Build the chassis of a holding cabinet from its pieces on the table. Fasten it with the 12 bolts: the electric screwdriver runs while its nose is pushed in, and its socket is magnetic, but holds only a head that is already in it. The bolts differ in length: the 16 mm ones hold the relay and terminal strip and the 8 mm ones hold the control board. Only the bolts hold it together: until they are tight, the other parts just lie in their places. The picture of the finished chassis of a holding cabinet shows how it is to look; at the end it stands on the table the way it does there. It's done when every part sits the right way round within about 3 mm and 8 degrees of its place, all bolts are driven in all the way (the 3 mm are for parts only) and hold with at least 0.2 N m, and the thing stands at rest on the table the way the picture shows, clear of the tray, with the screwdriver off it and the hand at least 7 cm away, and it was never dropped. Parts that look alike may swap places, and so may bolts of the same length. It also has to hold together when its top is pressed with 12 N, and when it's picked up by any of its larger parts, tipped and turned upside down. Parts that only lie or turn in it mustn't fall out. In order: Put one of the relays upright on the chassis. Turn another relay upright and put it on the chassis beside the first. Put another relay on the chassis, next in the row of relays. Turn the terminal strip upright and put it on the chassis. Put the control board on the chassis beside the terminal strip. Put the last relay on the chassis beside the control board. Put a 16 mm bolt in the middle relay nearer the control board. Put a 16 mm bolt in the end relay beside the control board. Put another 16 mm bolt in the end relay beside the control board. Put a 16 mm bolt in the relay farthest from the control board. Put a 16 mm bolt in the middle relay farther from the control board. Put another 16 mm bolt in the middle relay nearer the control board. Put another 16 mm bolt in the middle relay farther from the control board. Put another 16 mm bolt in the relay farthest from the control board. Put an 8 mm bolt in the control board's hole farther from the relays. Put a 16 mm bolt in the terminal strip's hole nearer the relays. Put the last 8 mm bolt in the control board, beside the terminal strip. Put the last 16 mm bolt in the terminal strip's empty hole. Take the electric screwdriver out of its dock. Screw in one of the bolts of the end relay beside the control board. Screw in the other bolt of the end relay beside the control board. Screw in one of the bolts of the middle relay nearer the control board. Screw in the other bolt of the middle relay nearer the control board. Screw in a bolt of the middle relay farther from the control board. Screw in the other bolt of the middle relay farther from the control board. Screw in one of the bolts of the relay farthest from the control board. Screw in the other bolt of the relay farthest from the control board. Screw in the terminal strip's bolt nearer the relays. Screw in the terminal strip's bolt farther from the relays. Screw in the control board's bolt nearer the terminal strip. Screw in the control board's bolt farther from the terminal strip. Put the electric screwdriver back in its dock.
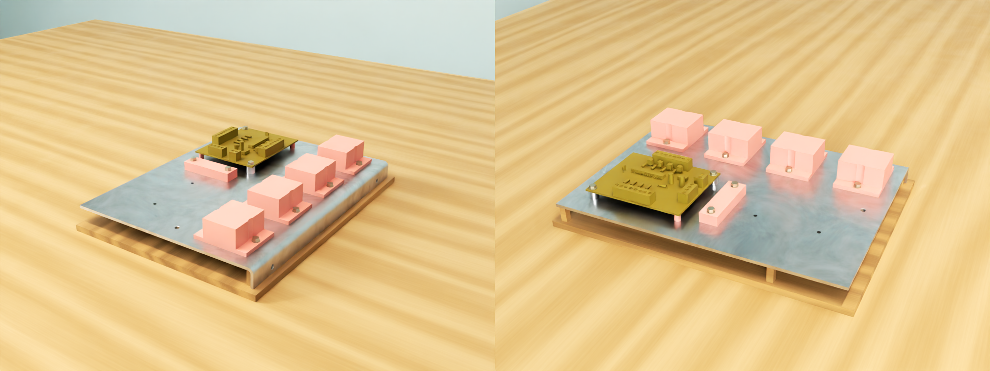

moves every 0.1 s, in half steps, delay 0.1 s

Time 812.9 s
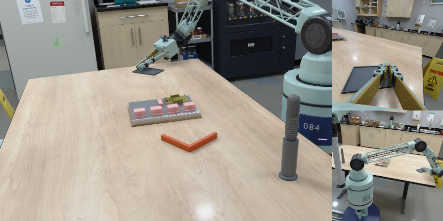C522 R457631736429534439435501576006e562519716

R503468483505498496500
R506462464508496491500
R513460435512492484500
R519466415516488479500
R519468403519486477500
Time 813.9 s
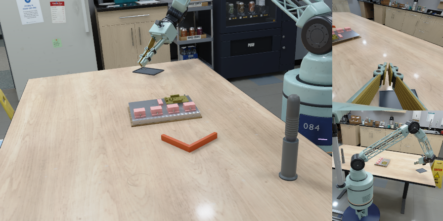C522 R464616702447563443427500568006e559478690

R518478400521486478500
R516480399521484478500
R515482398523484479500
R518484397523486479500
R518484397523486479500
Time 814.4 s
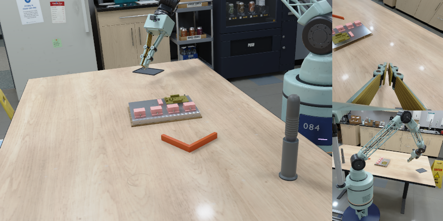C522 R469610673466582454420500560006e557453660

R518486397523486479500
R516490396522486481500
R516494396523488482500
R516496396523488482500
R518496397524486484500
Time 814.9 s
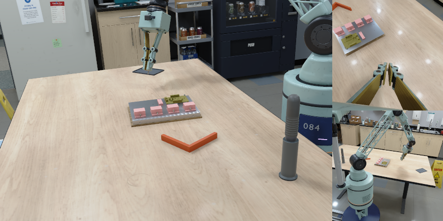C522 R473608650481593467415501552006e557443640

R518498397524486484500
R517500395524488484500
R516504396524490484500
R516506396523488486500
R518506397522488488500
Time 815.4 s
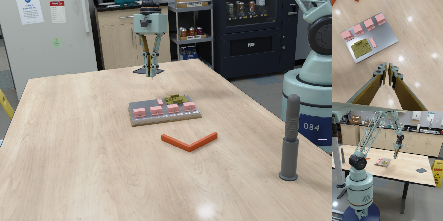C522 R477608623495599487410502544006e556435614

R519506399522488488500
R519510399524488489500
R519514399524488489500
R519514399524490489500
R519516403524490489500
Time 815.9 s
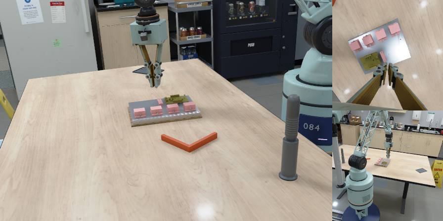C522 R483611594506599511406502533006e552435585

R513530423517492492500
R509542449510494495500
R506544475502498497500
R504532490
hold
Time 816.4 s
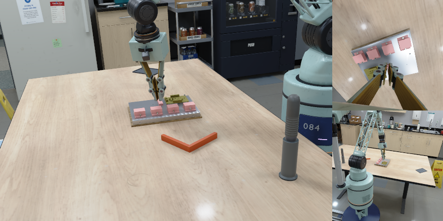C522 R485619582510597521405503530006e546440573

R500504500
hold
hold
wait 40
R500502500
R500504500
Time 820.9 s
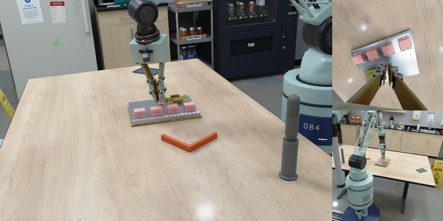C522 R485620582509597520405503530006e545440573

R502506501
hold
R500504500
hold
hold
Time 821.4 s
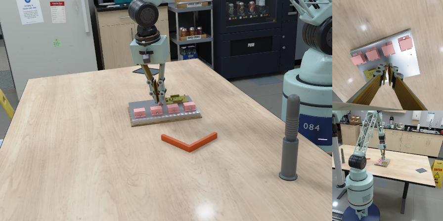C522 R485621582509598520405503530006e544441573

hold
R500502500
hold
hold
hold
R500502500
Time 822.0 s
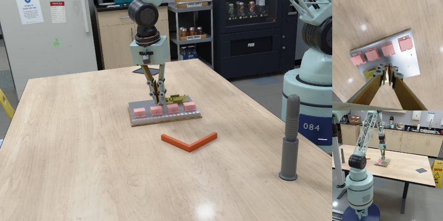C522 R485622582509597520405503530006e544441573

R500506500
R500510500
R500512500
R500508500
hold
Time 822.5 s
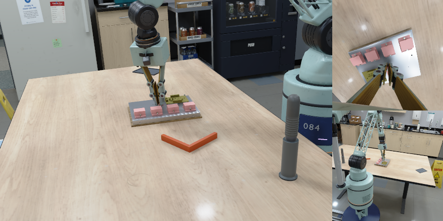C522 R485623582510597520405503530006e543442573

hold
hold
hold
hold
hold
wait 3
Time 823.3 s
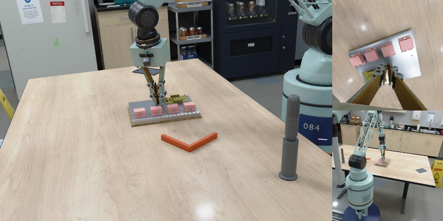C522 R485624582509597520405503530006e542442573

hold
hold
hold
hold
hold
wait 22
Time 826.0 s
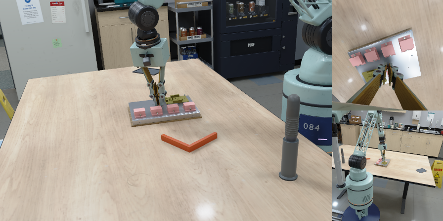C522 R485624582509597520405503530006e542442573

hold
hold
hold
hold
hold
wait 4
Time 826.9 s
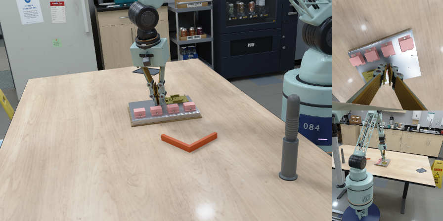C522 R485624582509597520405503530006e542442573

hold
hold
hold
hold
hold
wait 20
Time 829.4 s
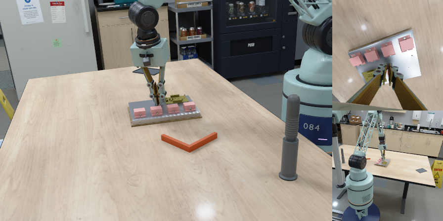C522 R485624582509597520405503530006e542442573

hold
hold
hold
hold
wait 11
R500502500500500500514
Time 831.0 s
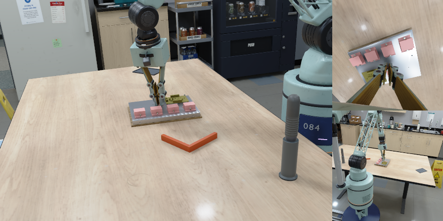C522 R485624582509597520405503530006e542442573

R500502500500500500506
hold
hold
hold
R499492497
